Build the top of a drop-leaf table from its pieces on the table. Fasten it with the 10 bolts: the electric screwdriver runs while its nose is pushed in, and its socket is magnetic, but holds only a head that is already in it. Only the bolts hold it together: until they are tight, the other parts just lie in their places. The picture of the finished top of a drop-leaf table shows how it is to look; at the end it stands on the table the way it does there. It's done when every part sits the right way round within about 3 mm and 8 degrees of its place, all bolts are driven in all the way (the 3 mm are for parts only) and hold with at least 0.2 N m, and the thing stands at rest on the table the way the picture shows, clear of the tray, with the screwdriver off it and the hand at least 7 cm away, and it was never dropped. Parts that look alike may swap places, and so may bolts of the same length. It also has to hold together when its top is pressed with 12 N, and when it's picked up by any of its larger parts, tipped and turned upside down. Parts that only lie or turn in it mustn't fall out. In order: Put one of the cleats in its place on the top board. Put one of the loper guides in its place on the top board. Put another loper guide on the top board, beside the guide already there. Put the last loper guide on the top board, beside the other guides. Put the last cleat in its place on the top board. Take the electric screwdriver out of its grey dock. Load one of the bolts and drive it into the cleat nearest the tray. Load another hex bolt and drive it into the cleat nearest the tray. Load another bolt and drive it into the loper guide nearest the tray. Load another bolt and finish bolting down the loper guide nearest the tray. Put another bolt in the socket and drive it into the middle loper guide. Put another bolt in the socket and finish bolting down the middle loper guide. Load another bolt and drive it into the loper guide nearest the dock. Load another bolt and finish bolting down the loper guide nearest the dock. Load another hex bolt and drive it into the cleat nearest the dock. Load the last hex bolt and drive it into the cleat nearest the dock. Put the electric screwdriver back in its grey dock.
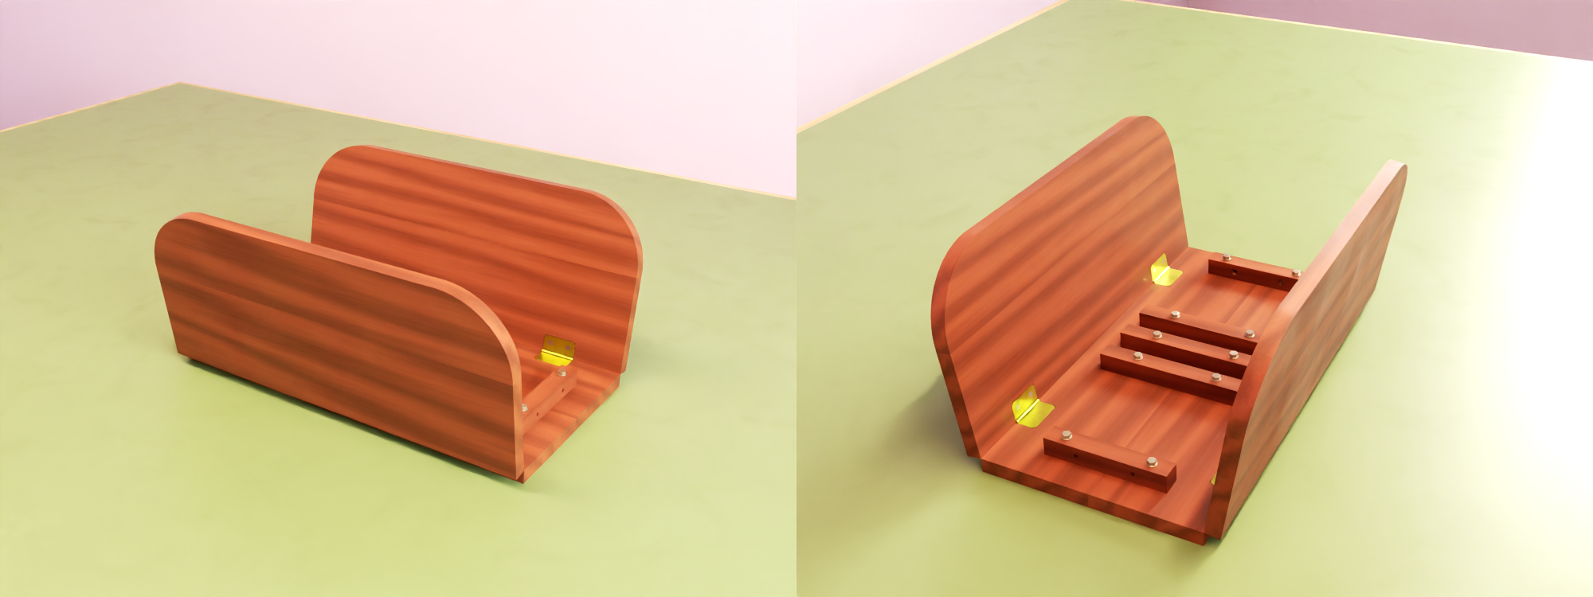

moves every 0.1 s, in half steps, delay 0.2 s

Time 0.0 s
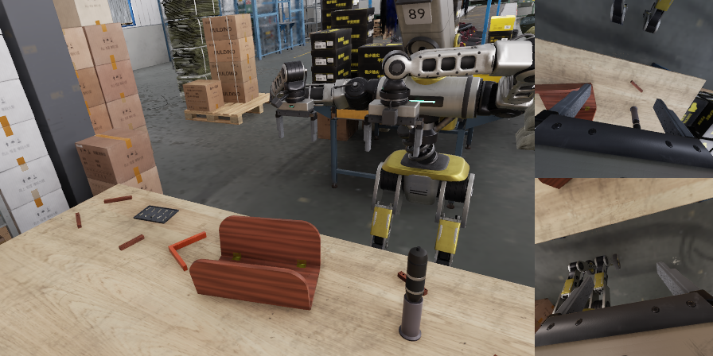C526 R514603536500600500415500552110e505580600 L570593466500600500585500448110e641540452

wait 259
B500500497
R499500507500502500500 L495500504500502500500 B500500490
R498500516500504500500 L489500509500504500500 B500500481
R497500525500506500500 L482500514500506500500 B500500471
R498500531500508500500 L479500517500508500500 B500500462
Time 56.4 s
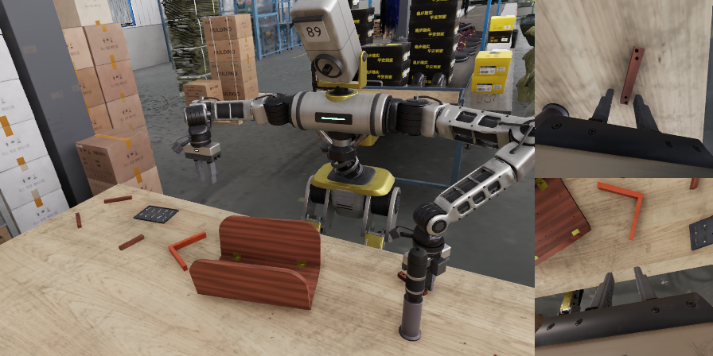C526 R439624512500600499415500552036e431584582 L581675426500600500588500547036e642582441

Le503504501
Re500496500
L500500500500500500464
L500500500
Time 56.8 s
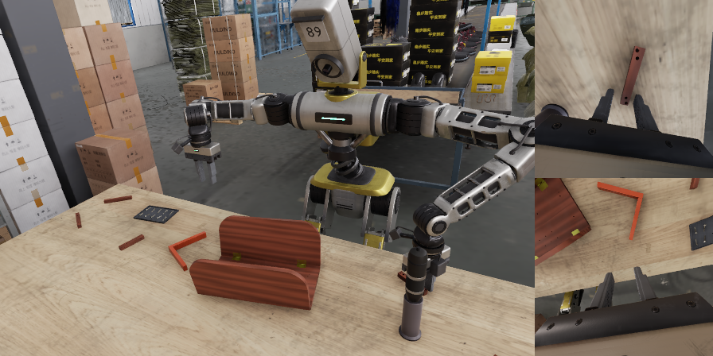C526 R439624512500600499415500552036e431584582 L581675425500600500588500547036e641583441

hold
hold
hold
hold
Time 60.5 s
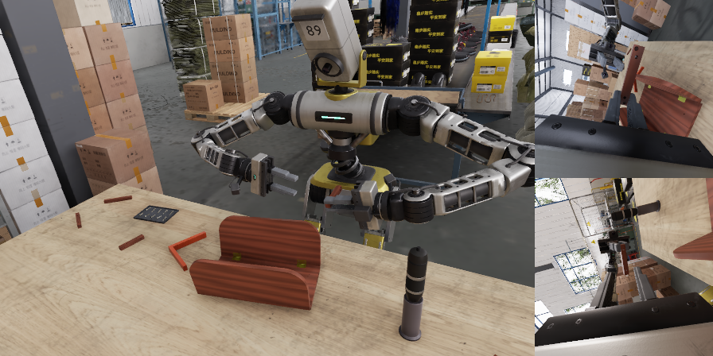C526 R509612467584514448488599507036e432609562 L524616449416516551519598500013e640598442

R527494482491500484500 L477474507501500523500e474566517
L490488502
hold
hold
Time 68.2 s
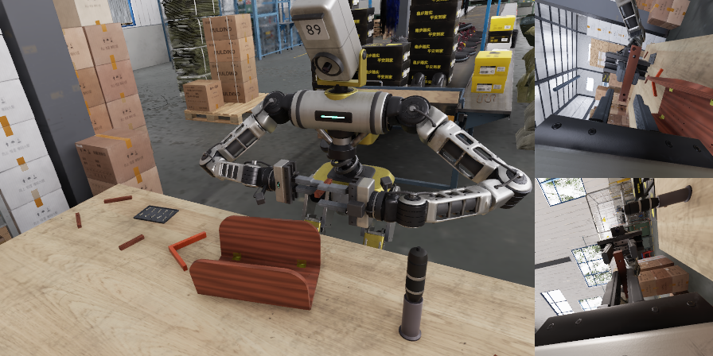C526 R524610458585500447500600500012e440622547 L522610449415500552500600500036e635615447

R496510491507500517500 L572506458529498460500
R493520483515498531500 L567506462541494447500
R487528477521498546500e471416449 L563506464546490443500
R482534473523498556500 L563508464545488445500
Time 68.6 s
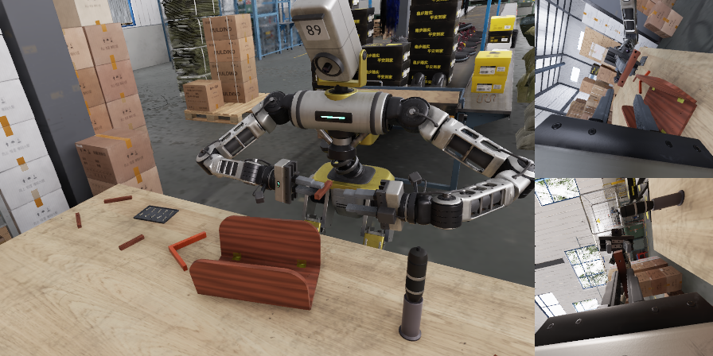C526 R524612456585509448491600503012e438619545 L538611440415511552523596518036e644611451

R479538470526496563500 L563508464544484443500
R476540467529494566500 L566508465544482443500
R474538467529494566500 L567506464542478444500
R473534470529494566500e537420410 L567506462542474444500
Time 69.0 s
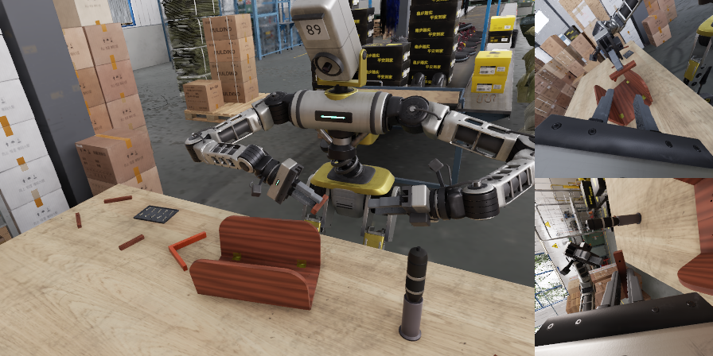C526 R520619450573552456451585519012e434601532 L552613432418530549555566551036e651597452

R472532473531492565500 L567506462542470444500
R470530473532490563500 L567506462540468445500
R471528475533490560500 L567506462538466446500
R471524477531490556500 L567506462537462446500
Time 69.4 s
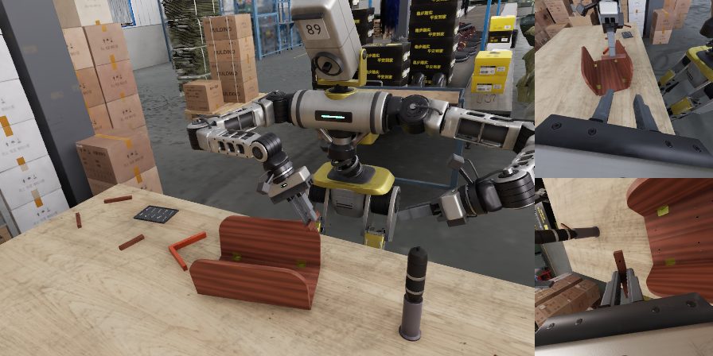C526 R513628443534591479413540531012e445581507 L569614423426550545558514580036e655588454

R478516483524490544500 L567506462535458449500
R487512488516494530500 L567508462534456450500
R493508494509498516500 L563512464532454450500
L557520466530450451500
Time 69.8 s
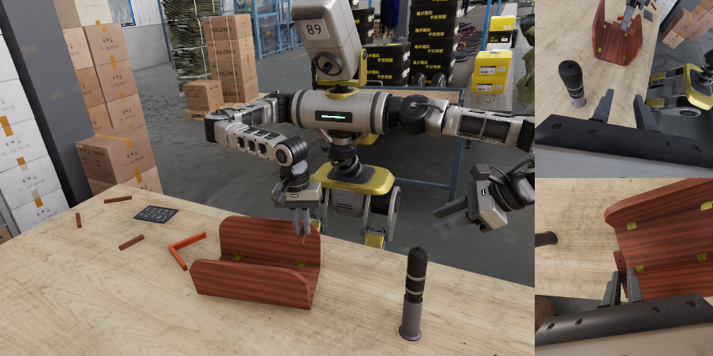C526 R509631439504600497404505529012e458575496 L582615415434564540533477592036e655586455

L554532469528448452500
R500500500 L551540471524446453500
L545552473522444454500
L540562475520442458500
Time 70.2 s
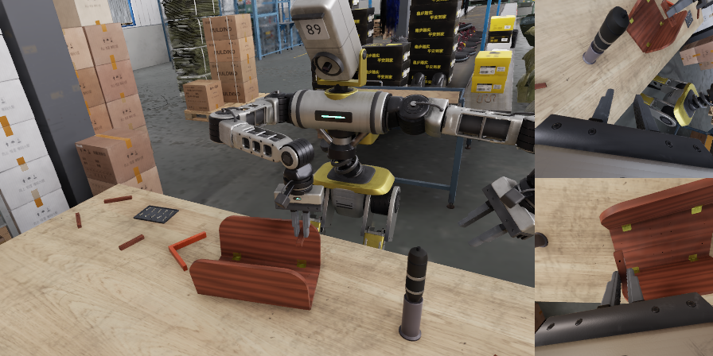C526 R508632438500600500404500529012e462574494 L595621408446578533485453587036e655585455

L539566478518440458500
L541564479514438460500
L539566478513436462500
L539566478509434464500
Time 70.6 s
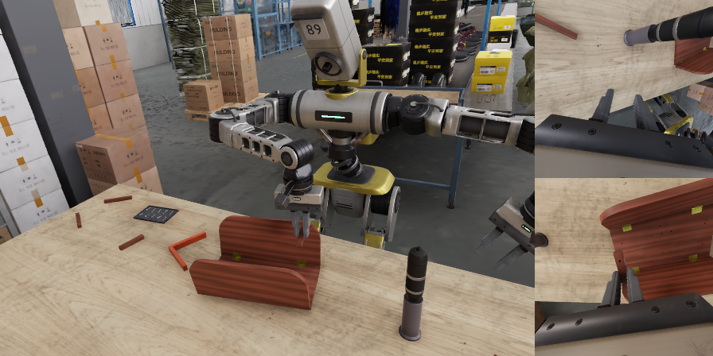C526 R508632438500600500404500529012e462574494 L604634403461589524435455561036e655586455

L537566479505434465500
L537564481504434466500
L537564481501432470500
L537564479499430470500
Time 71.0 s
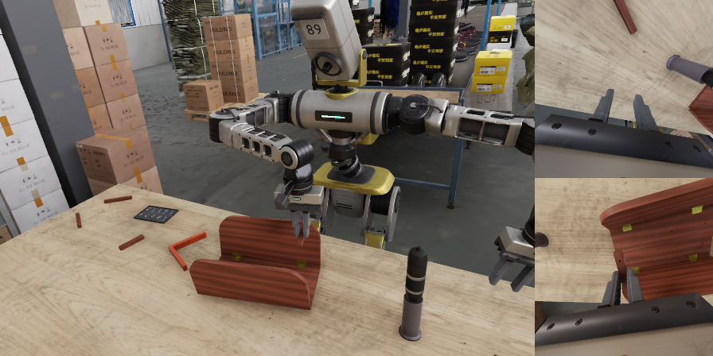C526 R508632438500600500404500529012e462574494 L612649398476596514405474517036e655587455

L534562478495432472500
L533558480492436475500
L528546484492448481500
L519532488494462490500
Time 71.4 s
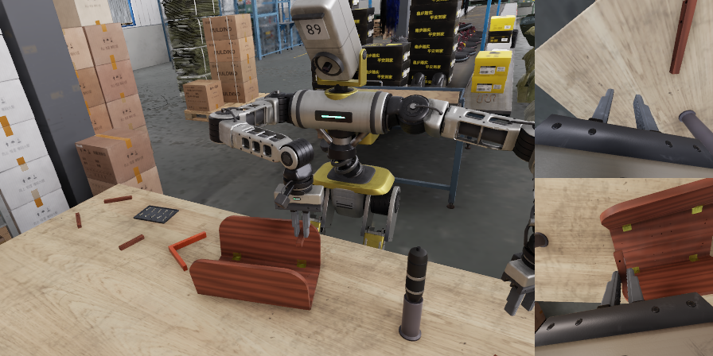C526 R508632438500600500404500529012e462574494 L620663394493600505406495467036e654590454

L510516494496480495500
hold
L500500500
hold
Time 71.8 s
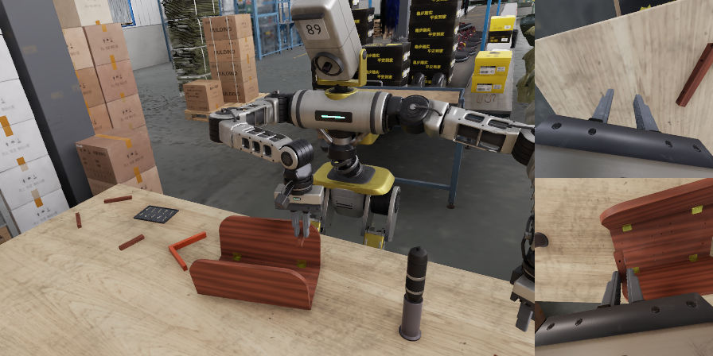C526 R508632438500600500404500529012e462574494 L624668392500600500416500446036e653592454

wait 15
R500504500
R500524500
R501548502500498500500
R500566500
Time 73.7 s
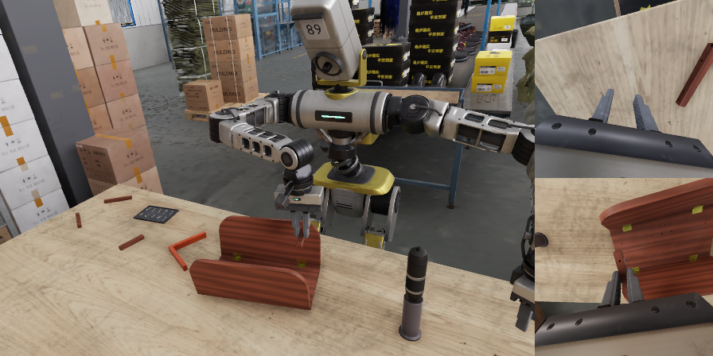C526 R508633438500600500404500529012e462574494 L624668391500600500416500446036e653592454

R500578500
R500584500
R500584500
R502578499
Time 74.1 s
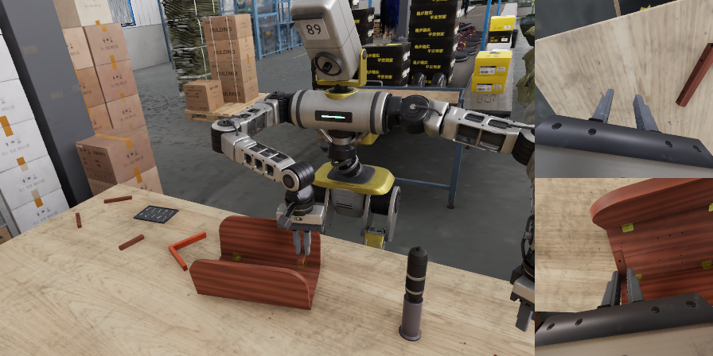C526 R508648439500600500404500528012e462581493 L624668391500600500416500446036e653592454

R502570499
R500554500
R500538500
R497520499
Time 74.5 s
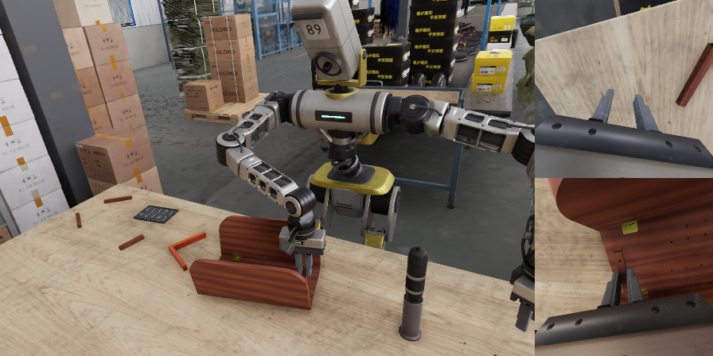C526 R508666438500600500404500528012e465592493 L624668391500600500416500446036e653592454

R500506500
hold
hold
R500500500
hold
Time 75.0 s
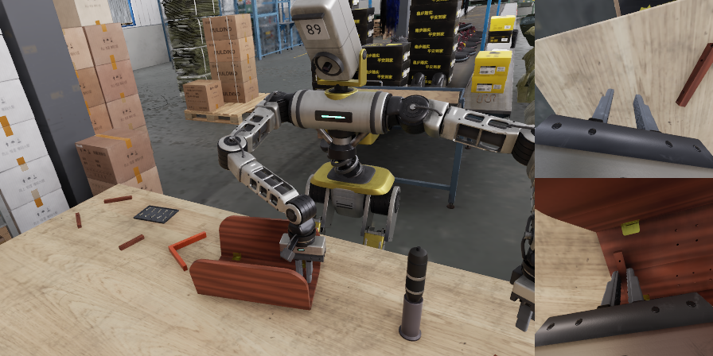C526 R508668438500600500404500528012e465594493 L624668391500600500416500446036e653592454

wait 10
R500506500
R500520500
R500524500
hold
hold
hold
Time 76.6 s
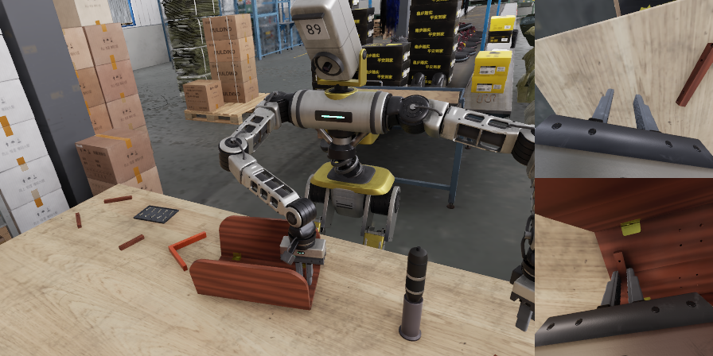C526 R508671438500600500404500528012e466595493 L624668392500600500416500446036e653592454

hold
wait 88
R500510500500500500514 L493500492
R500508500500500500507 L475500476
R498506501 L456498460
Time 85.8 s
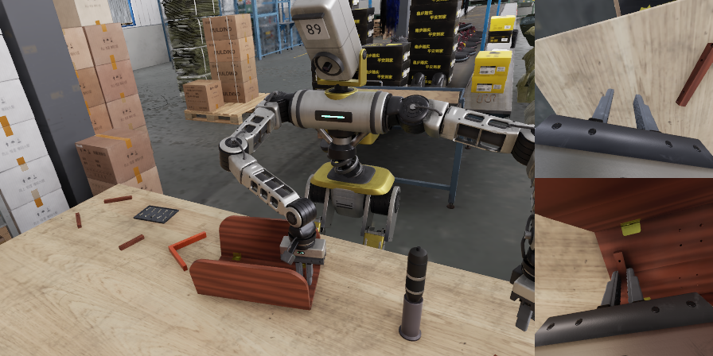C526 R508671438500600500404500528012e466595493 L624668391500600500416500446036e653592454

L443496450
L438496443499500498500
L436496442
R499494498 L440502447
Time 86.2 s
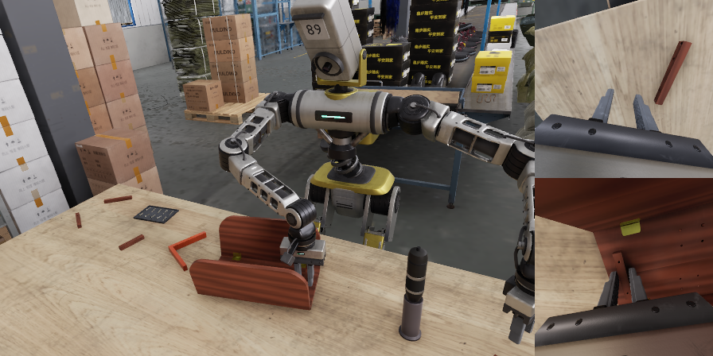C526 R508671439500600500404500528019e466595493 L614667382499600500416500446036e646599448

R500480500 L454516460
R502464499500500500504 L471530477
R502448499 L489534489
R503434501500500500508 L498530496
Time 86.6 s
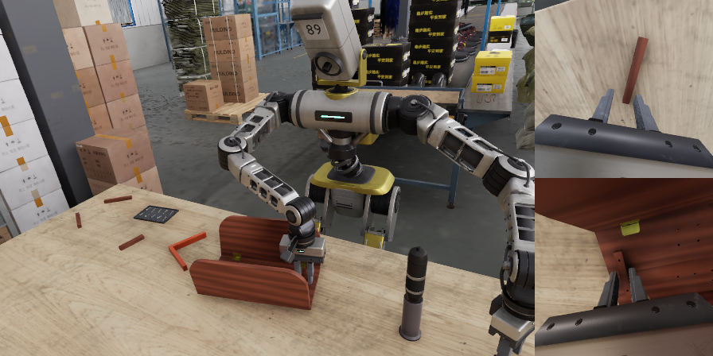C526 R508668438500600500404500528019e465594493 L602669372500600500416500446036e630604439

R500420500 L500516500
R500414500502500499505 L500504500500498500464
R500414500
R498424501 L500500500500500500500
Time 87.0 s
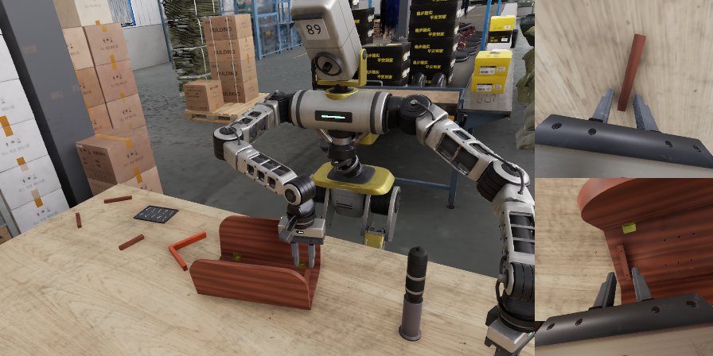C526 R508653438500600499404500528034e463587493 L601674371500600500416500446036e626606438

R500440500
R502460499
hold
R500496500500500500505
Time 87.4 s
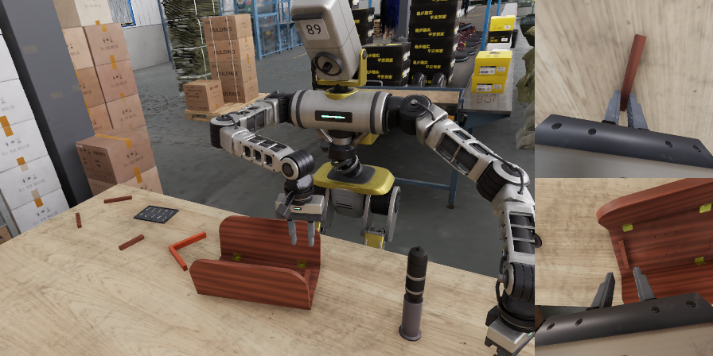C526 R508637438500600500404500528034e462578494 L601674371500600500416500446013e626606438

hold
R500500500500500500497
hold
hold
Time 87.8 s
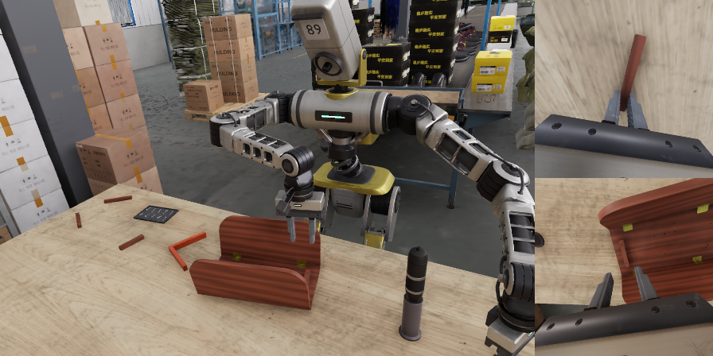C526 R508636438500600500404500528039e462577494 L601674371500600500416500446014e626606438

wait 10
L500498500
R505496502495502493500 L500480500
R513492506489506483500e473498518 L498454501
R516490508487508477500 L491432510502506504500
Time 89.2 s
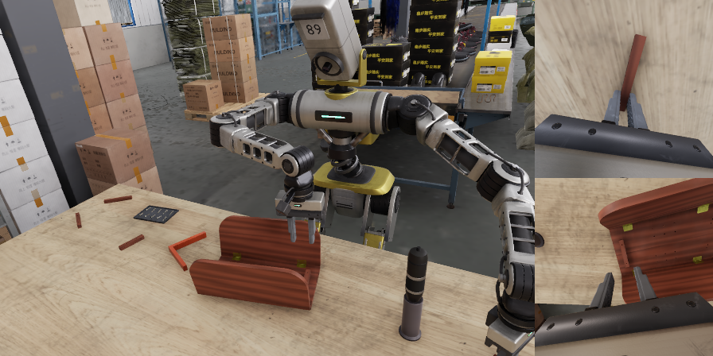C526 R508636438501600500404501528036e461577494 L601674371500600500416500446014e627606438

R519490510488510477500 L483422518503512507500
R519490510488510477500 L477416524506516510500
R518488508488508477500 L472412531507520512500
R518488508488508477500 L469408536508522514500
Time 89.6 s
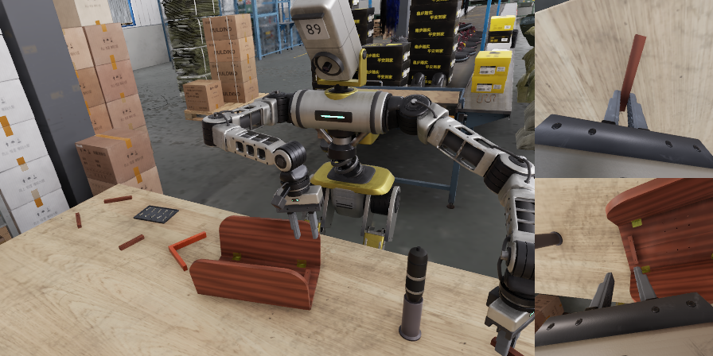C526 R512634440515598491407517533036e455578498 L599661373498600501414498449014e631602438

R520488507488508475500 L467410537508522514500
R518488508489508474500 L469410536506520515500
R518486508490508476500 L469408536506520515500
R519486510490508476500 L470408538506522515500
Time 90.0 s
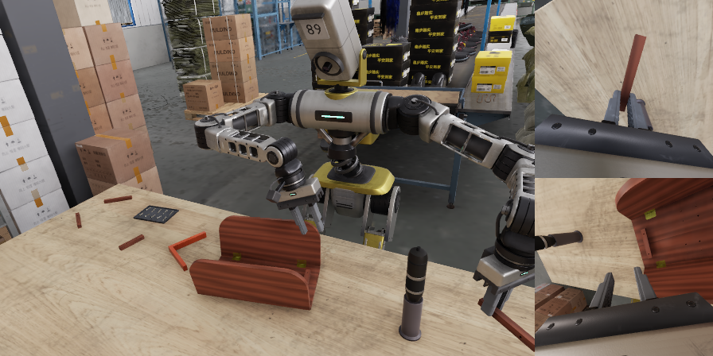C526 R516632442531593480414536536036e448581504 L593641381489599507407492463014e635596439

R518486508489508474500 L468410539504522516500e503472497
R516488508489508474500 L466412540505522517500e506466498
R519486510492508475500 L462416544505522517500e503466497
R518488508493506477500e486520525 L453430556503522518500
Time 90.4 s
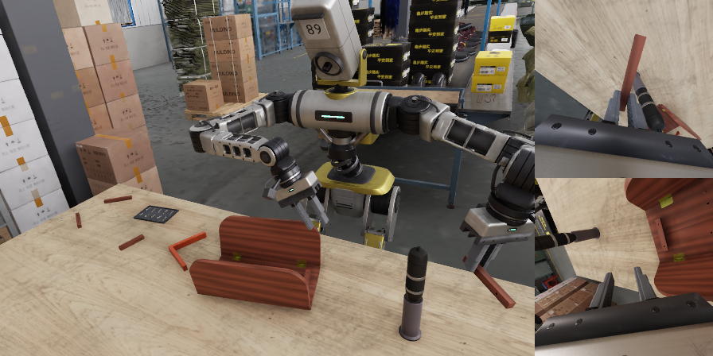C526 R520629443547584471425555538036e443586510 L586621389479597513404482478014e636591439

R516488507491504478500 L445448567502524521500
R509494505494502485500 L440470576502522521500
L436490578503520518500
L433498579501520519500
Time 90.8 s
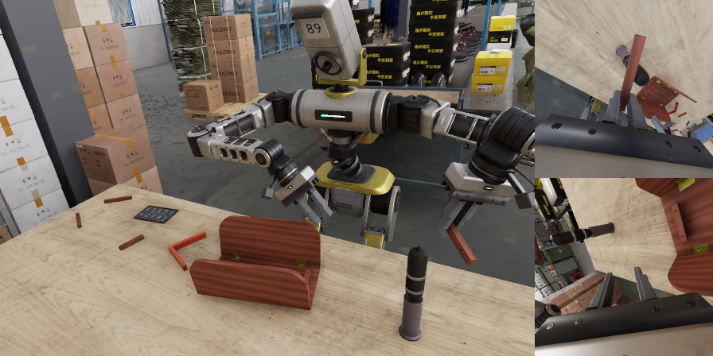C526 R524625445559572463438569537036e440591516 L576605401468593519405469495014e638584439

L432504582499520520500
L435514578500520522500
L435528574500520522500
L440544570500518522500e502534504
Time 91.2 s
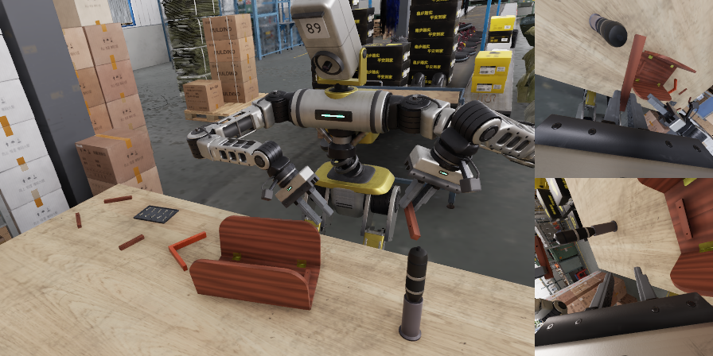C526 R524626445561570463440571537036e440592517 L562604419459588525411456509014e639586440

Re499496498 L445558566498518522500
L449566560498518522500
R500498500 L452570556496516521500
L453574554496516521500
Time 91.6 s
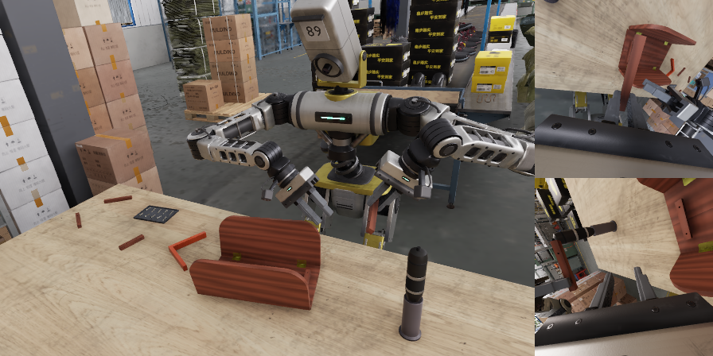C526 R524626446561570463440571537036e439593516 L549613434450581531421443522014e640592441

L456568550496516521500
L465556542496512517500
L474540532496508512500
L485522517499504507500
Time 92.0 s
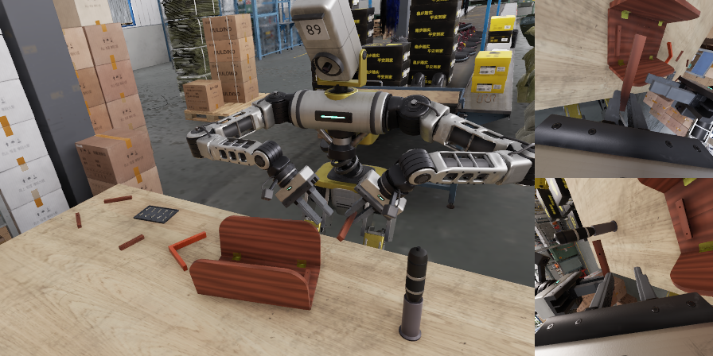C526 R524626445561570463440571537036e439592516 L538628446443574536434433534014e639599443

L495508504
hold
hold
hold
